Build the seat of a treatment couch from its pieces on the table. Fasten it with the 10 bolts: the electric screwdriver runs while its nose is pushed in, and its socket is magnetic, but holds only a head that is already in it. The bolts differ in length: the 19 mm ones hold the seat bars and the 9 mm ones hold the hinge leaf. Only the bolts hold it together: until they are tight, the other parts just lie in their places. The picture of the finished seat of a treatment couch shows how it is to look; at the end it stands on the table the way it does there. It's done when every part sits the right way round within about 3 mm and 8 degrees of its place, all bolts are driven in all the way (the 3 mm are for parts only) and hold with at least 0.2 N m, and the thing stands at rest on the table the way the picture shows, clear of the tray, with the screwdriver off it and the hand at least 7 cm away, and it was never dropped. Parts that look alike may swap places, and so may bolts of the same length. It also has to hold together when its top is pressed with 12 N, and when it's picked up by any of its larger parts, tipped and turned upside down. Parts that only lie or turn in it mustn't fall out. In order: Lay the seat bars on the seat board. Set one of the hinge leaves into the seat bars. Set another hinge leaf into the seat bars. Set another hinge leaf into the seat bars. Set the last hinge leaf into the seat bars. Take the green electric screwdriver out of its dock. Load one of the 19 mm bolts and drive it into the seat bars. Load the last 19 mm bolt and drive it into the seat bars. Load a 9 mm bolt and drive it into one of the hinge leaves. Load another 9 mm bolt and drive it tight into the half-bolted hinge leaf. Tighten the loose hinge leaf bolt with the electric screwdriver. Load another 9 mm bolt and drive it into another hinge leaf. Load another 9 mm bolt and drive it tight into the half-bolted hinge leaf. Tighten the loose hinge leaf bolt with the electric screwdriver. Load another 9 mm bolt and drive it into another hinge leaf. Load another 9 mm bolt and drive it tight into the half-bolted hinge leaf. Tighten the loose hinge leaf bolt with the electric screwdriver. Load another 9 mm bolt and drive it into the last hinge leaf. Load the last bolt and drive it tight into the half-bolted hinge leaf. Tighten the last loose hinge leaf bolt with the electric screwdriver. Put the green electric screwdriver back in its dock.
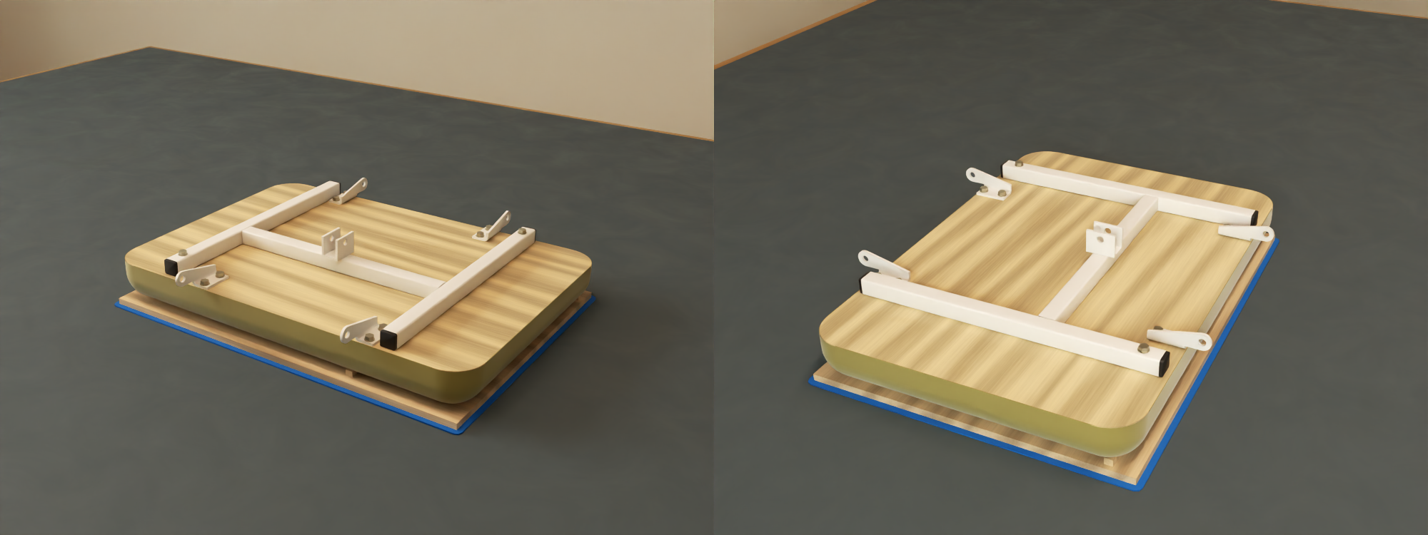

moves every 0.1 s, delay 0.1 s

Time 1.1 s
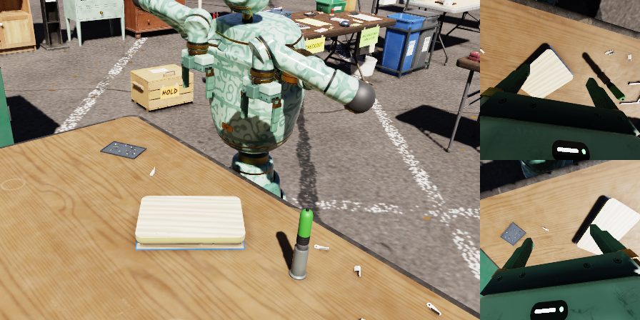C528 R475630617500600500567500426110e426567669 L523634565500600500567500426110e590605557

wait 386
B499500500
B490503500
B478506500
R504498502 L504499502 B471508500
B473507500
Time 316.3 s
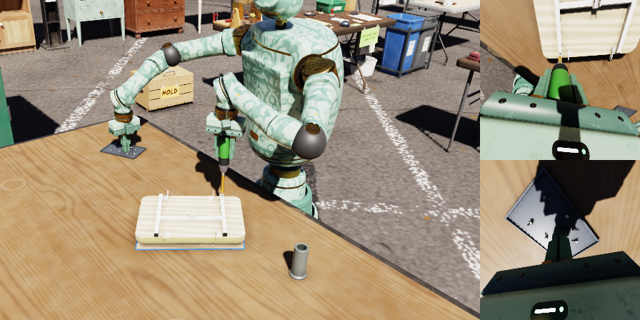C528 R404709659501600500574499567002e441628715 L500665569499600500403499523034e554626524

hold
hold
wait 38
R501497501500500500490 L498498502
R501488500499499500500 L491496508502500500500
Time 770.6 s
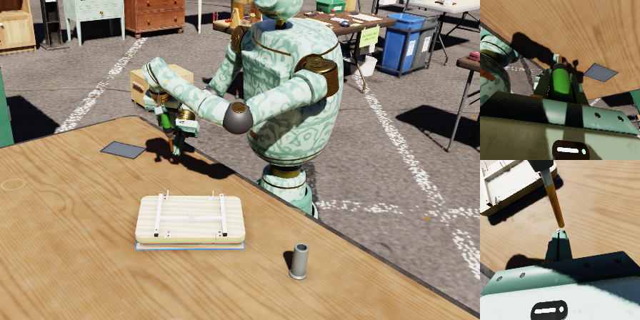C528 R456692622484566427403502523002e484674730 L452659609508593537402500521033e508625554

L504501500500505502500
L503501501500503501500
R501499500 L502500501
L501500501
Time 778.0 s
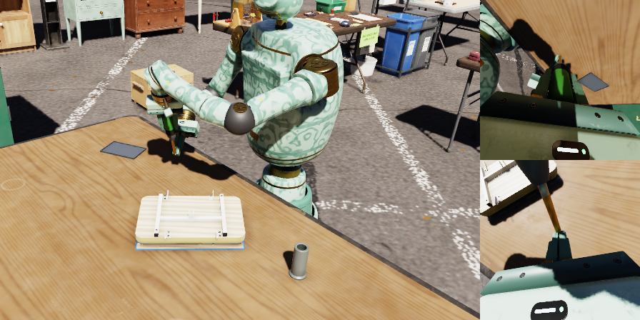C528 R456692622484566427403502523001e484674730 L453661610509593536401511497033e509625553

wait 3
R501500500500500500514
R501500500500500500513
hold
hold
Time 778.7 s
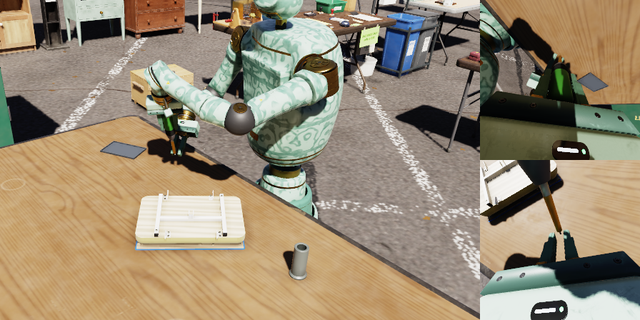C528 R457692622484566427403502523014e484674730 L453661610508593536401510497033e509625553

R501496504 L503495497499501500500
R503490511 L505489491498501501500
R504484522500504496500 L513489482497503502500
R502480532502511487500 L524495472494505503500
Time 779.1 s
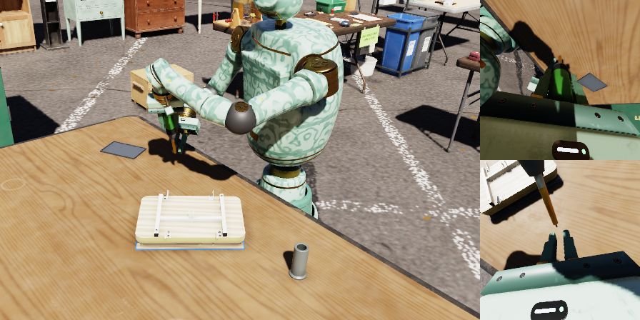C528 R457689625484566427403503524014e483673732 L455658607507594534400509498033e510624551

R499483538504520478500 L533501464491507504500
R496490538505529470500 L537503460490508504500
R494496538506535466500e494489513 L538504459490508504500
R492497537507538466500 L538503459490508504500
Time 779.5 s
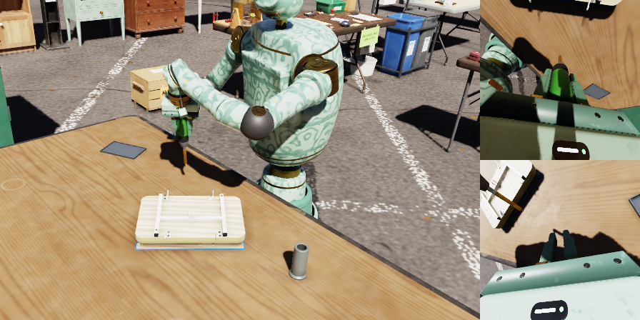C528 R456683640486575436422531554014e481667741 L468659592504597522400503507033e520622540

R492497537508540468500 L537503460489508503500
R492497537509542471500e486479515 L536502462489509502500
R492497538509544473500 L533502466490508502500e535499482
R492497537509544474500 L529503470492506502500
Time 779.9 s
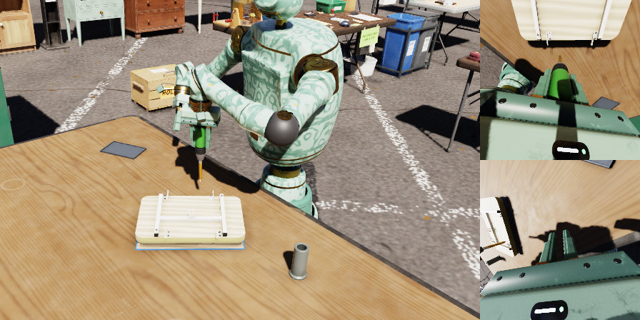C528 R453683656489587452483546587014e477660747 L483660576500600507402499518033e536620529

R492497537509545476500 L522506476495504501500
R491496538510547479500 L514508484497502500500
R492496538511547482500e488468515 L507506492
R492496538512548483500
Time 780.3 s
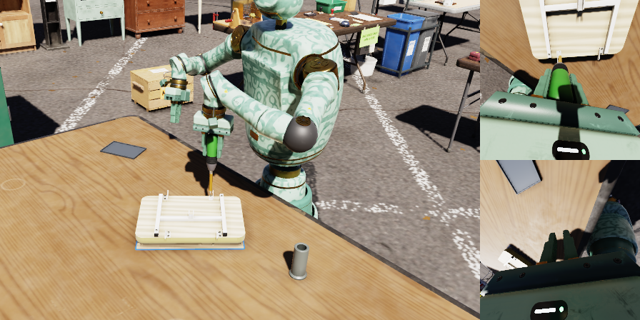C528 R449681671493595470553529580014e471648755 L491663567499600500403499523033e548621524

R492495538512548486500
R491492537512548489500 L500499500
R492492534511545492500
R494493529510539494500
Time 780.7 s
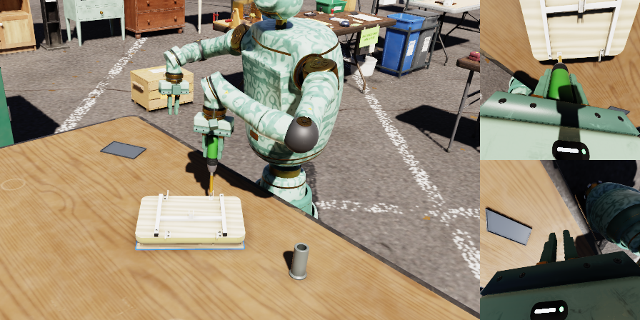C528 R446679687498599490596505529014e467634760 L491664567499600500403499523033e548622524

R496499521508528496500
R498507511505515498500
R500509505
R500505502501501500500
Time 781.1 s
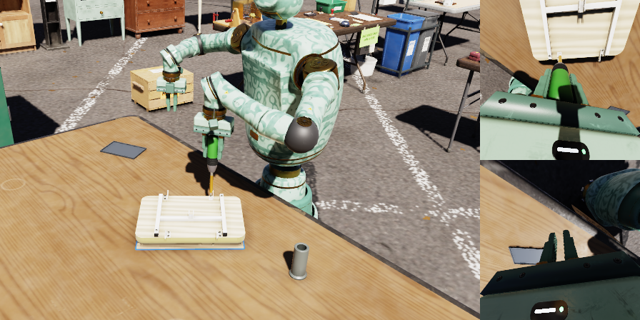C528 R444680694501600500600499495014e467628762 L491664567499600500403499523033e548622524

hold
hold
hold
hold
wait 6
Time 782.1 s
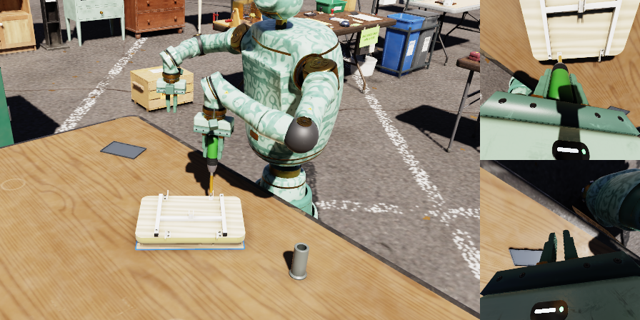C528 R444680694500600500600500495014e467629762 L491664567499600500403499523033e548622524

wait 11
L501499500
L501501499
L500502498
L500503497
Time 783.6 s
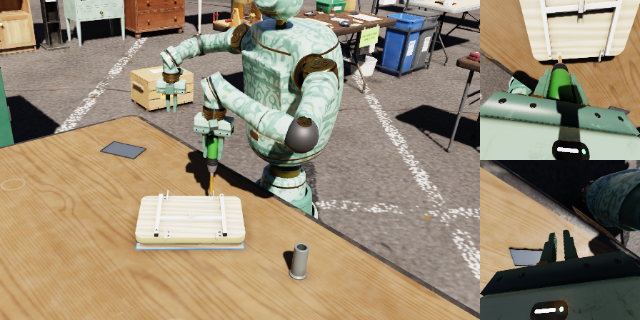C528 R444680694500600500600500495014e467629762 L491664566499600500403499523033e549622524

L500503498
L501502499
L500501499
L500501499
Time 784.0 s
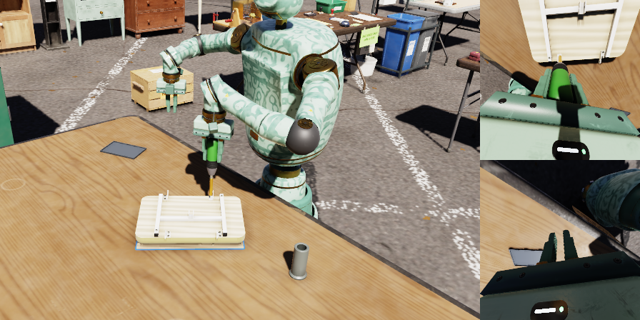C528 R444680694500600500600500495014e467629762 L491666566499600500403499523033e549623524

L500501500
hold
hold
L501499500
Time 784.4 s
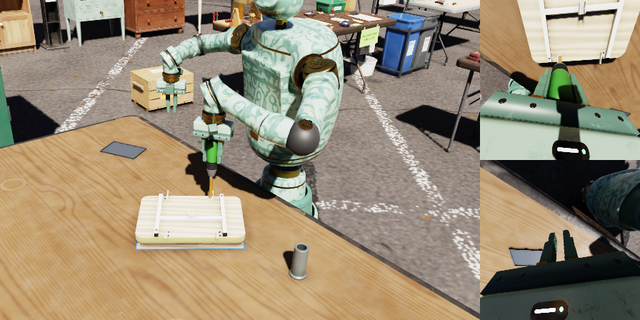C528 R444680694500600500600500495014e467629762 L491667565499600500403499523033e549624524

L501500500
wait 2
L500499500
L500500500
hold
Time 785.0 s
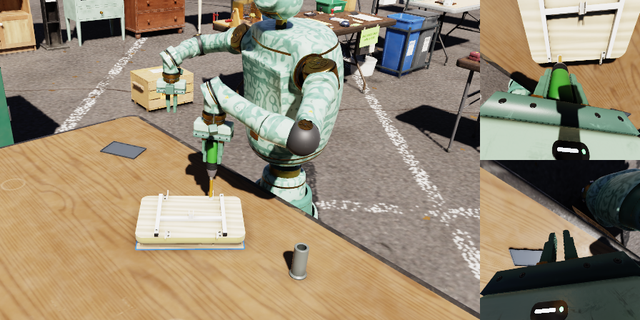C528 R444680694500600500600500495014e467629762 L491667565499600500403499523033e550624524

hold
L501499501
L501500501
L501501500
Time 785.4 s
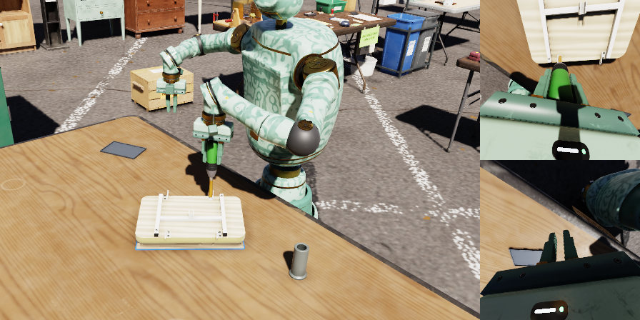C528 R444680694500600500600500495014e467629762 L491667565499600500403499523033e550624524

hold
hold
L500499500
L500500500
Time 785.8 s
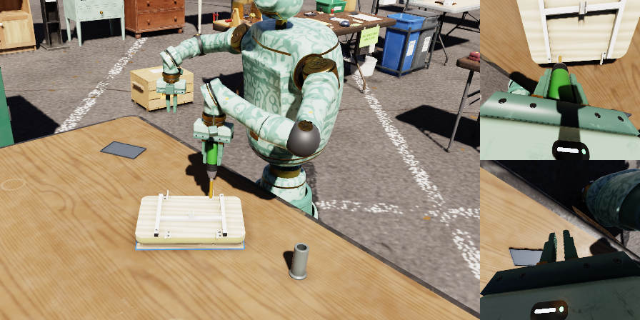C528 R444680694500600500600500495014e467629762 L491668565499600500403499523033e550625524

hold
hold
L501499500
hold
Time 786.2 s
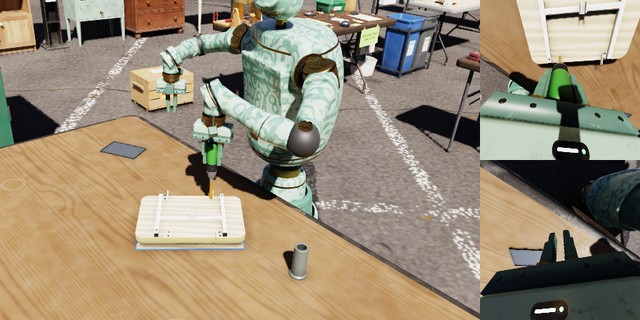C528 R444680694500600500600500495014e467629762 L491668565499600500403499523033e550625524

L501500500
hold
L500499500
hold
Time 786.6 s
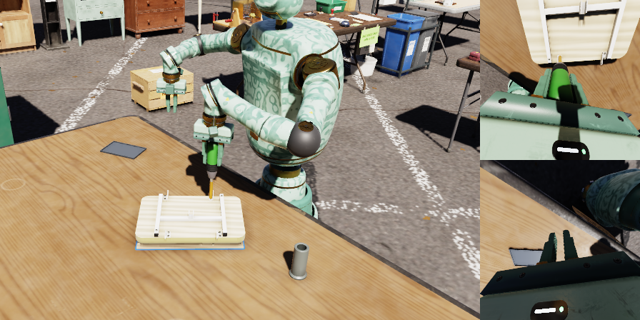C528 R444680694500600500600500495014e467629762 L491669565499600500403499523033e550625524

hold
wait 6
L501500501
L501501501
L501503500
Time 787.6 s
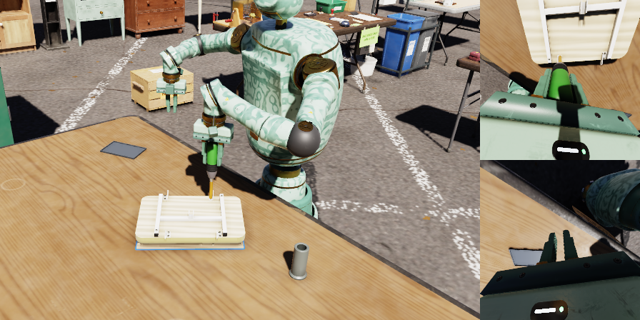C528 R444680694500600500600500495014e467629762 L491669565499600500403499523033e550625524

L500504500
L500504500
hold
L501503499
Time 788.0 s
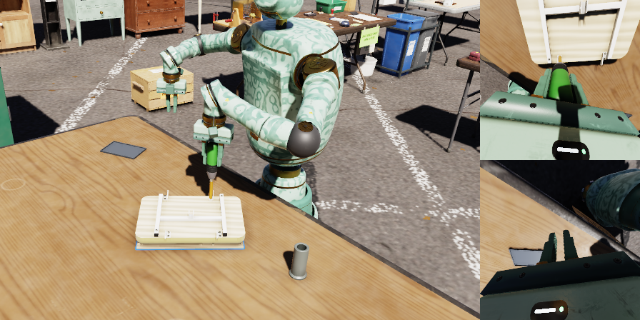C528 R444680694500600500600500495014e467629762 L491669565499600500403499523033e550625525

hold
L501503500
hold
hold
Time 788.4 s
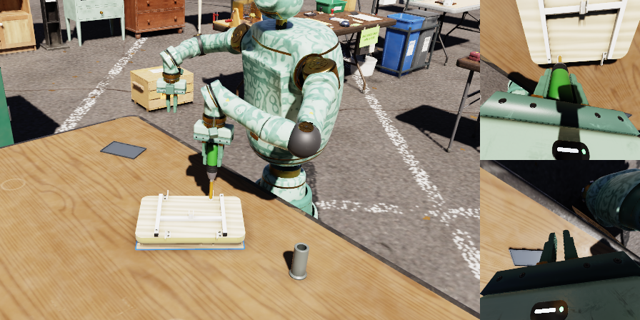C528 R444680694500600500600500495014e467629762 L491669565499600500403499523033e550626524

L500503501
L500503500
hold
L500503499
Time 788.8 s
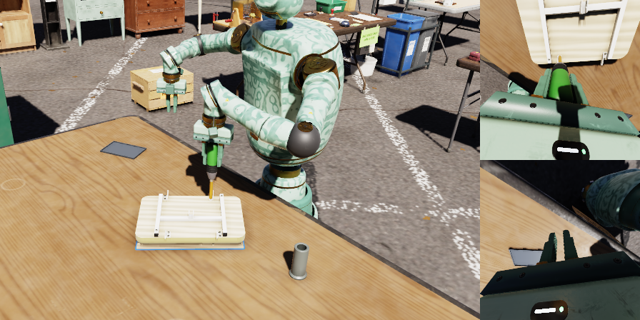C528 R444680694500600500600500495014e467629762 L491669565499600499403499523033e550625525

hold
L501503500
hold
hold
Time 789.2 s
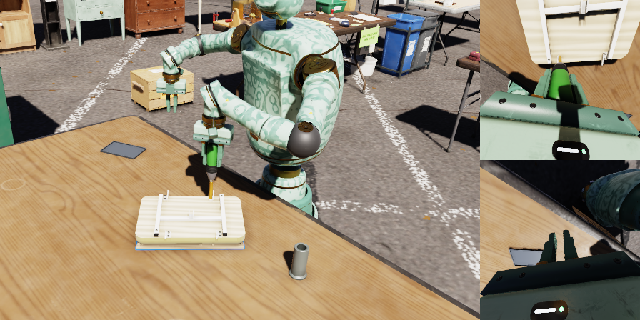C528 R444680694500600500600500495014e467629762 L491670565499600500403499523033e550626525

L501503501
hold
L500503501
L500503500
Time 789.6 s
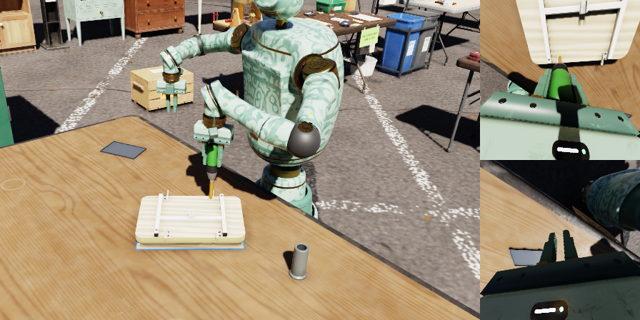C528 R444680694500600500600500495014e467629762 L491670565499600499403499523033e550626525

hold
hold
L500503500
hold
